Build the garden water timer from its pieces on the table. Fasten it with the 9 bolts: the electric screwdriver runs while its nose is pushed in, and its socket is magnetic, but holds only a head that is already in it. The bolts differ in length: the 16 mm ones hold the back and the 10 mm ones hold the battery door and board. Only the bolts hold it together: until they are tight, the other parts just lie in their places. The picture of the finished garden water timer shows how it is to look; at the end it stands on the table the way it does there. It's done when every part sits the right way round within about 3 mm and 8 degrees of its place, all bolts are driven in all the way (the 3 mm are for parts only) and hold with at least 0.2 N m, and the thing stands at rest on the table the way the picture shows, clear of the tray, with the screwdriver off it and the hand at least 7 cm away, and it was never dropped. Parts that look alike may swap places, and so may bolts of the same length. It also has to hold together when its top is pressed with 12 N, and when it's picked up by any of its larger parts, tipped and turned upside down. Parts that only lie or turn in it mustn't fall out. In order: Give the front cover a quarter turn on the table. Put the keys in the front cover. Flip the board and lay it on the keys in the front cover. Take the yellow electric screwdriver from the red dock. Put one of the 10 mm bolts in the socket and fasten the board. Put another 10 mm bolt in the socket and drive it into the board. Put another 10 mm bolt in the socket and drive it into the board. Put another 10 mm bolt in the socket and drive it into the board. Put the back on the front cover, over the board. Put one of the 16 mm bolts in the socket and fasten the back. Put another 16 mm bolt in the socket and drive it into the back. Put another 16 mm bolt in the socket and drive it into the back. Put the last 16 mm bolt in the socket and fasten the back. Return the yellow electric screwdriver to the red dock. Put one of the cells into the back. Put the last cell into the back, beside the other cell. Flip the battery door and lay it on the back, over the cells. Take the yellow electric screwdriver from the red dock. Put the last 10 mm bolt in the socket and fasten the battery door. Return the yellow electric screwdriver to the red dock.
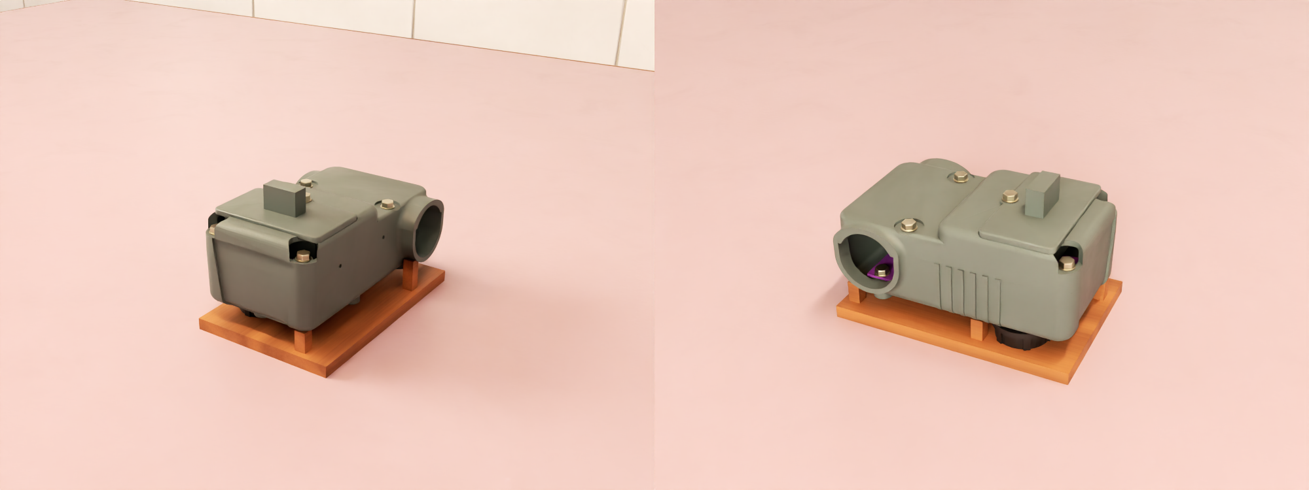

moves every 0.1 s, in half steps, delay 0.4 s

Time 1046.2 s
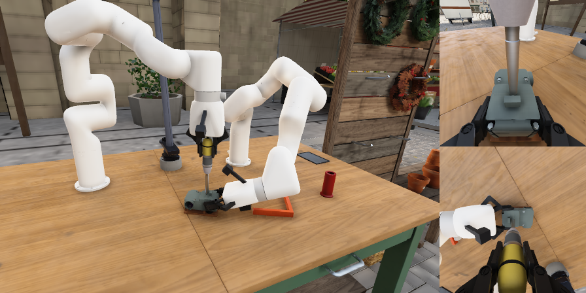C520 R493570425501600500401501516031e394483458 L495612425407534514515500599062e569513486

hold
hold
hold
hold
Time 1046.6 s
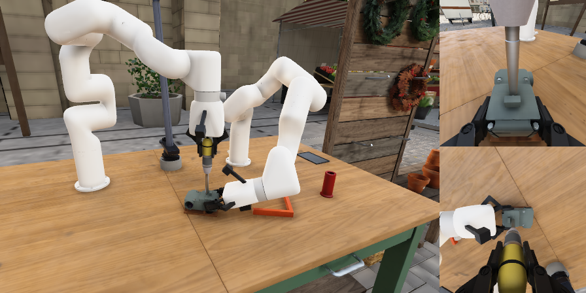C520 R493570425501600501401501516031e394483458 L495612425407534514515500599062e569513486

hold
hold
hold
hold
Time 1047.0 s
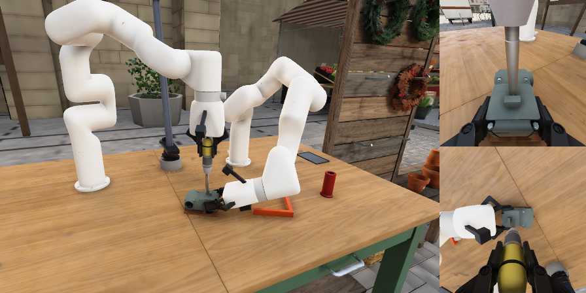C520 R493570425501600501401500516031e394483458 L495612425407534514515500599062e569513486

hold
hold
hold
hold
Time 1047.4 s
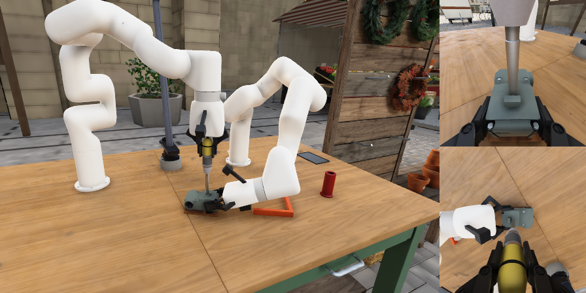C520 R493570425501600500401501515031e394483458 L495612425407534514515500599062e569513486

hold
hold
hold
hold
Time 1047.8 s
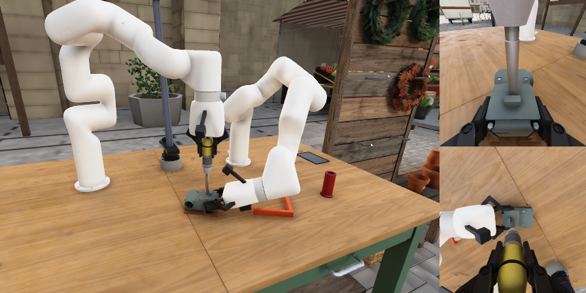C520 R493570425501600501401501516031e394483458 L495612425407534514515500599062e569513486

hold
hold
hold
hold
